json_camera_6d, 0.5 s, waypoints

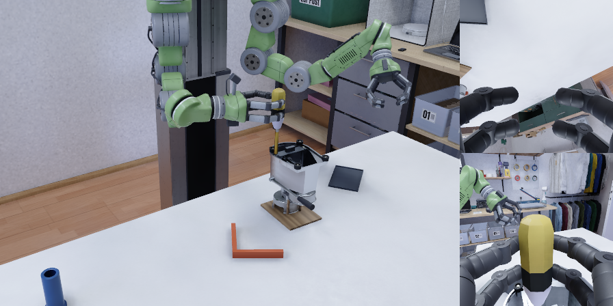R 125 -126 1360, 96 -5 26, 25 43 -86, 25, tips 18 -21 146, 18 21 145, -18 21 146, -18 -21 146. L 495 -147 1566, 7 95 -30, 97 -14 -22, 34, tips 18 25 131, 18 -25 131, -18 -25 131, -18 25 131. Base. Camera 1597, 1 -89 -45
{"right": {"position": [0.125, -0.126, 1.360], "rotation": [0.071, -0.899, -0.431, 0.254, 0.435, -0.864], "gripper": 0.025, "thumb": [0.018, -0.021, 0.146], "index": [0.018, 0.021, 0.145], "middle": [-0.018, 0.021, 0.146], "ring": [-0.018, -0.021, 0.146]}, "left": {"position": [0.495, -0.147, 1.566], "rotation": [0.251, 0.277, 0.928, 0.966, -0.140, -0.219], "gripper": 0.034, "thumb": [0.018, 0.025, 0.131], "index": [0.018, -0.025, 0.131], "middle": [-0.018, -0.025, 0.131], "ring": [-0.018, 0.025, 0.131]}, "base": [0.000, 0.000, 0.000]}

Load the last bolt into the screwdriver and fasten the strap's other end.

{"right": {"position": [0.126, -0.123, 1.359], "rotation": [0.077, -0.898, -0.434, 0.253, 0.439, -0.862], "gripper": 0.011, "thumb": [0.018, 0.011, 0.129], "index": [0.019, -0.024, 0.117], "middle": [-0.017, -0.025, 0.117], "ring": [-0.017, 0.023, 0.119]}, "left": {"position": [0.495, -0.146, 1.566], "rotation": [0.251, 0.276, 0.928, 0.966, -0.140, -0.219], "gripper": 0.034, "thumb": [0.018, 0.024, 0.131], "index": [0.018, -0.025, 0.131], "middle": [-0.018, -0.024, 0.130], "ring": [-0.018, 0.024, 0.131]}, "base": [0.000, 0.000, 0.000]}
